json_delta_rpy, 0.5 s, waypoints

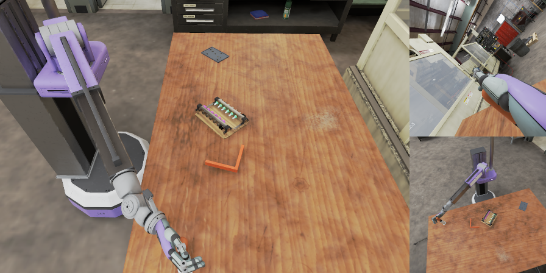R 643 -778 967, 100 -3 3, -3 -100 8, 0, tips 64 95 80, 23 89 110, 5 93 116, -14 87 111, -33 76 96. Base. Camera 653 -1021 1655, -1 66 -75, 100 2 0

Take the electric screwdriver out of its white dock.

{"arm": {"position": {"x": 1.0, "y": 0.8, "z": 0.5}, "thumb": {"thumb_x": 0.4, "thumb_y": 0.6, "thumb_z": 0.3}, "index": {"index_x": -1.0, "index_y": -16.4, "index_z": -3.2}, "middle": {"middle_x": 0.0, "middle_y": -17.3, "middle_z": -4.1}, "ring": {"ring_x": 1.0, "ring_y": -17.3, "ring_z": -3.1}, "little": {"little_x": 2.2, "little_y": -14.1, "little_z": -3.1}}, "base": {"forward": 0.0, "left": 0.2, "turn_left": 0.0}}
